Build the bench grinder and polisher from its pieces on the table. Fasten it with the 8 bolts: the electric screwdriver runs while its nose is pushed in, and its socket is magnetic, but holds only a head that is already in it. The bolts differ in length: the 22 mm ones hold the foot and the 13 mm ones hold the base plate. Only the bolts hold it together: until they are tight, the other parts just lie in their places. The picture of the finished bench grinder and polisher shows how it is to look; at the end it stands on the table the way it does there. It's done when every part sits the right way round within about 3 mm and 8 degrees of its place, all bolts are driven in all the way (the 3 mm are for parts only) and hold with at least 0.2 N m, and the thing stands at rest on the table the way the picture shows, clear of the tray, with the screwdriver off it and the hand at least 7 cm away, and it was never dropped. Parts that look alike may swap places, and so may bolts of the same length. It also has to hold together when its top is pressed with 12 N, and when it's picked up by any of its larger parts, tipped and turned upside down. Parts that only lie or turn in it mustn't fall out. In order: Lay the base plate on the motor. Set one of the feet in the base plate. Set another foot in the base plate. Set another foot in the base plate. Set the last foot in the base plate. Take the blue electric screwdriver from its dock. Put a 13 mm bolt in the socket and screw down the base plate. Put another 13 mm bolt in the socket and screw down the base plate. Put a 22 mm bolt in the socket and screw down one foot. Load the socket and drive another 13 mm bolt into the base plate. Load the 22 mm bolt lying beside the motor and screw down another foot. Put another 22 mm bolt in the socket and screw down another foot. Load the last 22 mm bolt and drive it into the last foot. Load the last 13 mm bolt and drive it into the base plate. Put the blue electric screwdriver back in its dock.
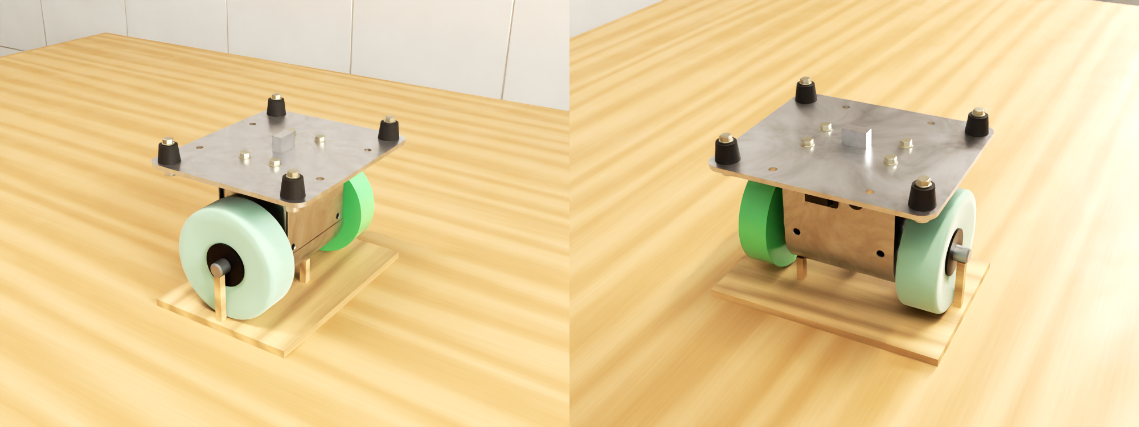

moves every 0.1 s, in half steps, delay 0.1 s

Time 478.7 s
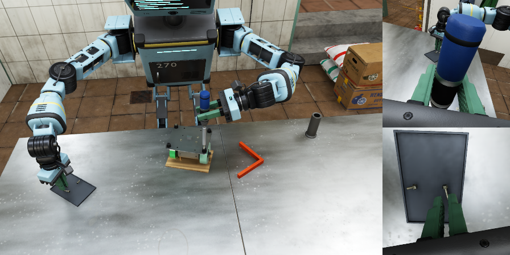C543 R375734417500600500472500404008e373664493 L499666438404525490490501600031e592668508

R500500500
hold
hold
hold
hold
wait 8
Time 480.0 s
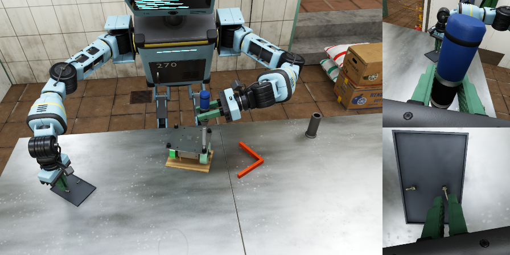C543 R375734417500600500472500404008e373664493 L499666438404525490490501600031e592668508

hold
hold
hold
hold
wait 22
R500508500
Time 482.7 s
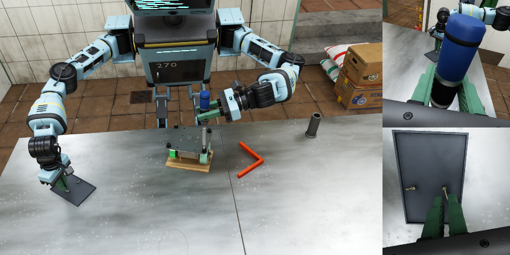C543 R375734417500600500472500404008e373664493 L499666438404525490490501600031e592668508

R500520500 L501500503
R500526500 L501504503
R500524500 L502506501
R500516500 L502506501
R500508500
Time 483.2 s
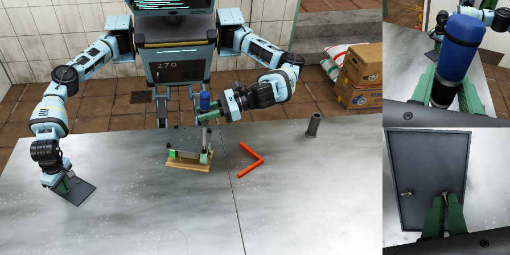C543 R375739417500600500472500404008e374667492 L500667438404525490490501599031e592668509

hold
hold
R500500500500500500492
hold
hold
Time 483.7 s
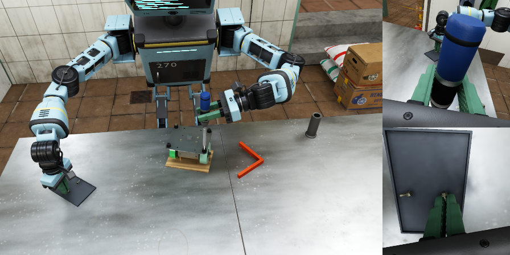C543 R375740417500600500472500404004e374667492 L500667438404525490490501599031e592668509

hold
hold
hold
hold
hold
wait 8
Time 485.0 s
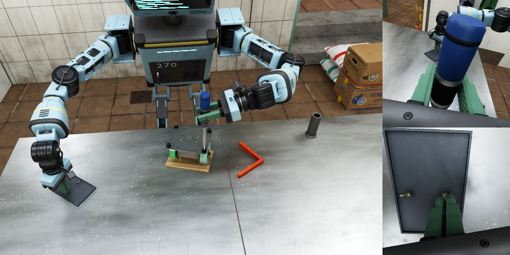C543 R375740417500600500472500404003e374667492 L500667438404525490490501600031e592668509

hold
hold
hold
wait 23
L500502500
L499506502
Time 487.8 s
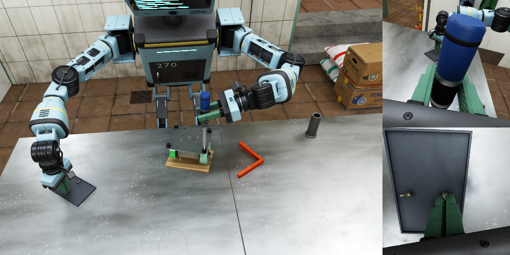C543 R375740417500600500472500404003e374667492 L500667438404525490490501600031e592668509

L497508501
L497508501
L497508501
L498506499
L500506500
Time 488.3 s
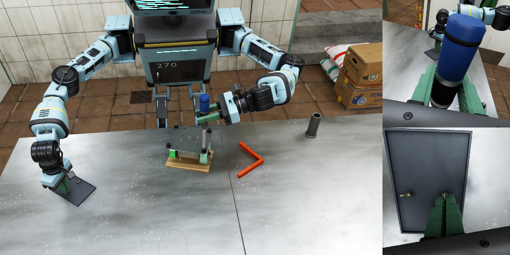C543 R375740417500600500472500404003e374667492 L499670438404525490490501600031e592670509

L500506500
hold
hold
hold
hold
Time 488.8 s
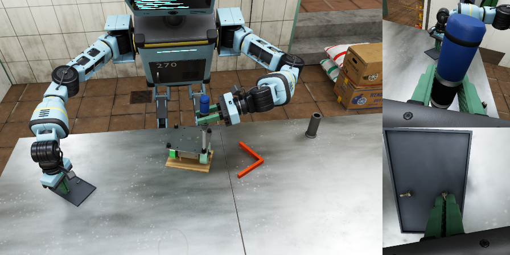C543 R375740417500600500472500404003e374667492 L499671438404525490490501599031e592670509

hold
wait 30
R500498500
R504482502499500497500 L500504500e502494501
R511464505497502492500 L500508500
R526452515493504481500 L500512500
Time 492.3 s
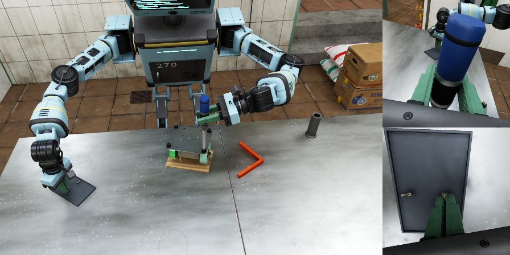C543 R375737417501600499472500404003e372665494 L499671438404525490490501599031e592669509

R543446525492504472500 L498514499
R558450532491504464500
R569458537490504462500e439484553
R575466543487504463500
R578470546487504463500
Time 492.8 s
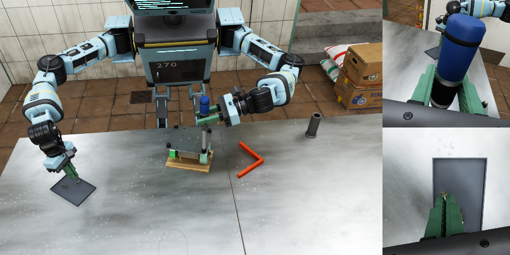C543 R387726424525596491468500405003e358660504 L499672438404525490490501599031e592670509

R578476546488504461500 L500510500
R576476545488504461500
R575476547487504463500
R577476548487504463500
R578478546487504463500
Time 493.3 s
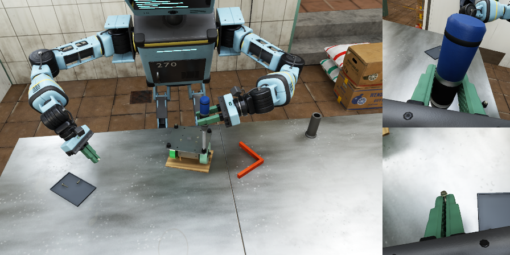C543 R407718437555581479464500407003e346663518 L499672438404524490490501599031e592670509

R576480545487504463500
R576478545485504462500
R576478545484504464500e485512531 L500510500
R575476543484504464500
R576474541484504464500
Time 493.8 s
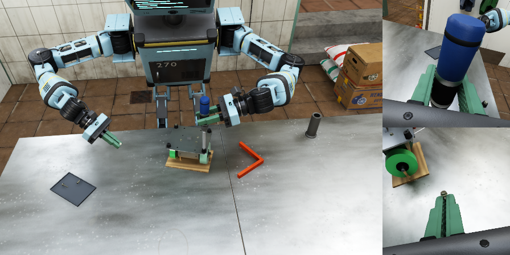C543 R428712450577555467461500408003e340667528 L499672438404524490490501599031e592670509

R577472537484504464500 L499510497
R578468531484504464500
R578470522485504466500
R573474511485504471500 L500510500
R558480499490502480500
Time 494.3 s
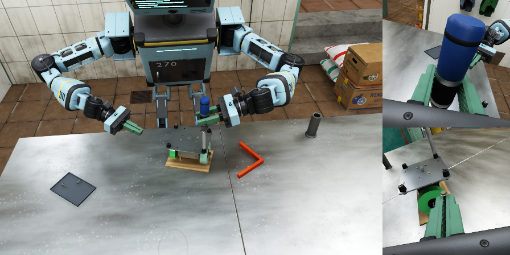C543 R450704459589520458457501410003e342680528 L499672438404524490490501599031e592670509

R539486492495502487500
R520492494
L498510499
hold
hold
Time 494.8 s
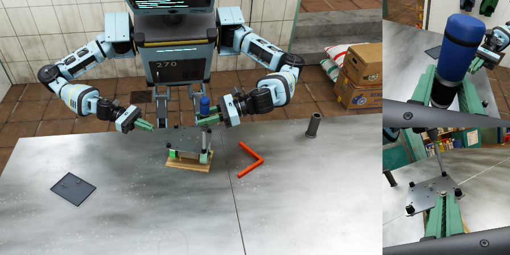C543 R457701459589511456456501410003e345685526 L499672438404524490490501599031e592670509

hold
hold
hold
L500510500
R501500498
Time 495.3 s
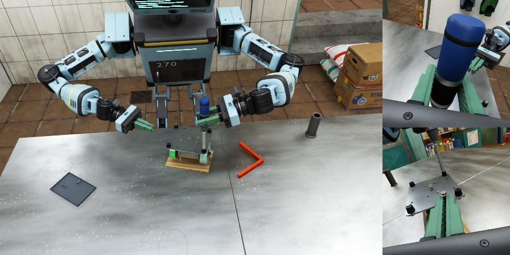C543 R457701459589511456456501410003e345685526 L499673438404525490490501599031e592670509

hold
hold
hold
L498510499
hold
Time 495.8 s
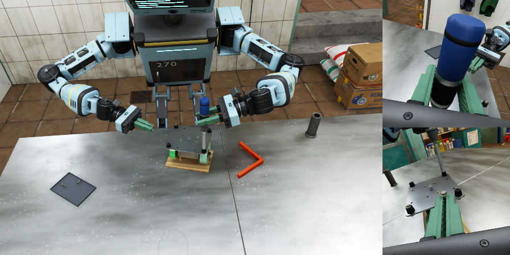C543 R457701459589511456456501410003e345685525 L499673438404524490490501599031e592670509

hold
hold
hold
L500508500
hold
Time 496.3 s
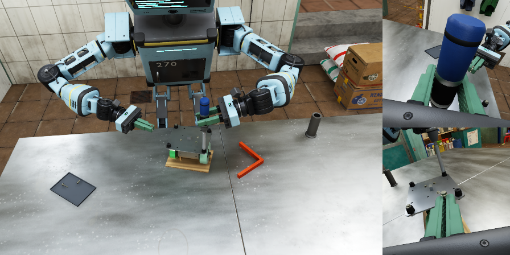C543 R457701459589511456456501410003e345685525 L499673438404525490490501599031e592670509

hold
hold
hold
hold
hold
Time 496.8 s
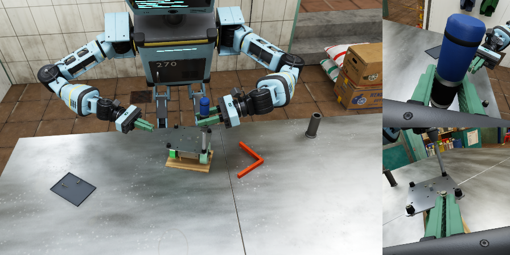C543 R457701459589511456456501410003e345685525 L499673438404524490490501599031e592670509

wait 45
L500494500
L500474500
L500454500
L499432502
L483438507
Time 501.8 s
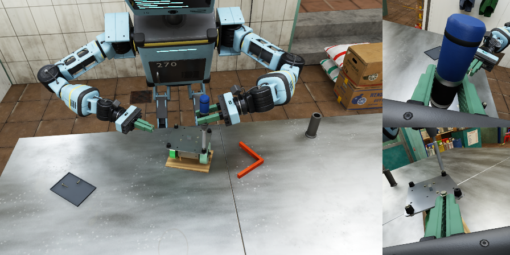C543 R457701458589511456456501410003e345685525 L499668438404525490490500600031e592668509

L464452516
L437472525
L416490535
L407500542
L408500544
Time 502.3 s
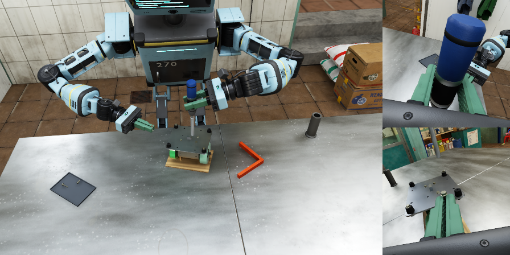C543 R457701459589511456456501410003e345685525 L484659444404525490490500600031e587662505

L408500543e469472481
L407500542
L409500541
L417498538
L437500530
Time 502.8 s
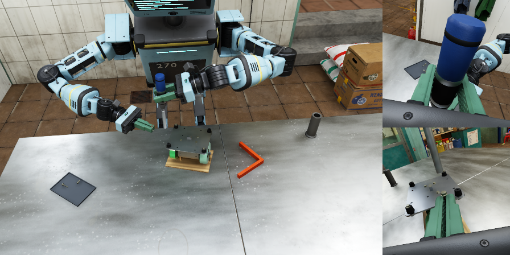C543 R457701459589511456456501410003e345685525 L459659455404525490490500600031e577654500

L457498519
L478498509
R500500500
L500500500
hold
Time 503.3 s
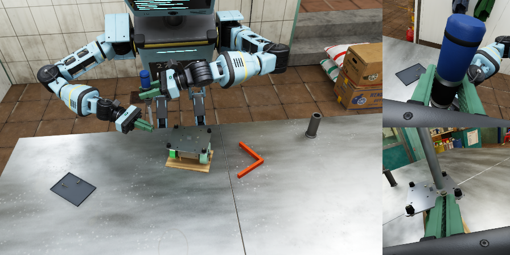C543 R457701459589511456456501410003e345685525 L451659459404525490490500599031e573652498

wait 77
L500500500
L500504500
L498508499
L498508499
L500508500
L500508500
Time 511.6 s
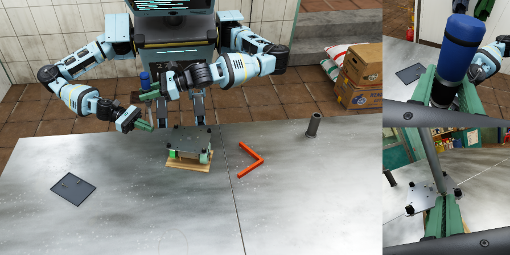C543 R457701459589511456456501410003e345685525 L451661458404525490490500599031e573653498

L500508500
R500496500498500499500 L500510500
L499512502
hold
L500508500
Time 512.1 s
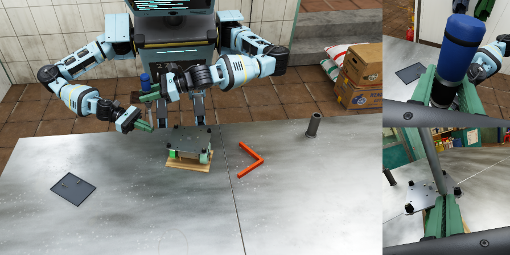C543 R457702459589511456456501410003e345685525 L451662458404525490490500599031e573654498

hold
hold
hold
hold
hold
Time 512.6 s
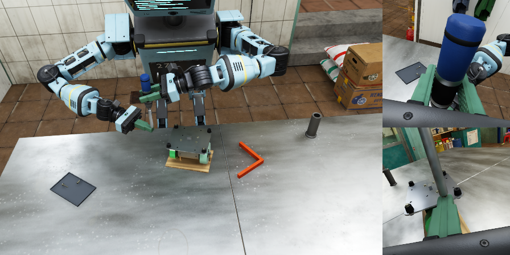C543 R457701459589511456456501410000e345685525 L451662458404525490490500599031e573654498

hold
hold
L499506502
hold
hold
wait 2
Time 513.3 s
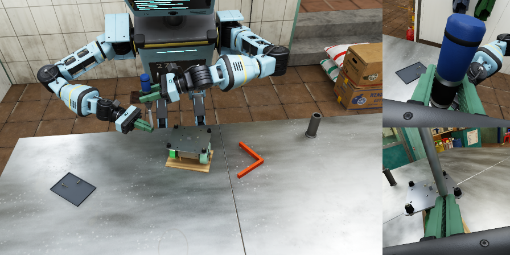C543 R457701459589511456456501410003e345685525 L451662458404525490490500599031e573654498

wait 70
L500508500
hold
hold
hold
hold
hold
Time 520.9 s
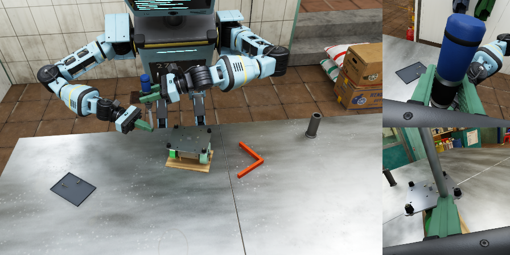C543 R457701459589511456456501410000e345685525 L451663458404525490490500599031e573654498

hold
hold
hold
hold
hold
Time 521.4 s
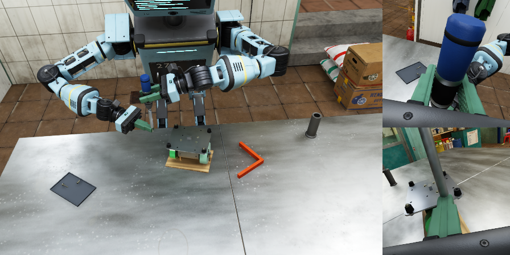C543 R457701459589511456456501410000e345685525 L451663458404525490490500599031e573654498

hold
hold
hold
hold
hold
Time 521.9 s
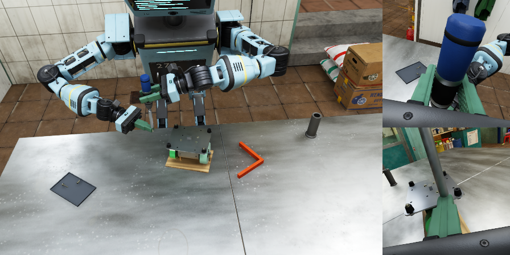C543 R457701459589511456456501410000e345685525 L451663458404525490490500599031e573654498

hold
hold
hold
hold
hold
